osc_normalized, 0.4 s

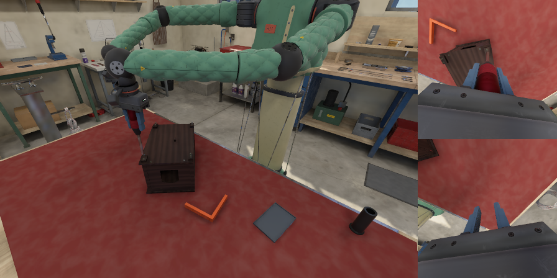R 801 -586 1041, 0 0 -100, 70 -71 0, 30. L 987 -116 1095, -1 -1 -100, 34 -94 1, 36. Base. Camera 1266 454 1434, -63 -53 -56, -65 76 1

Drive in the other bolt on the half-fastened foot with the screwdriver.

[0.000, 0.000, 0.000, 0.000, 0.000, 0.000, 0.45, -0.033, -0.032, -0.025, 0.000, 0.000, 0.000, 1.00, 0.000, 0.000, 0.000]
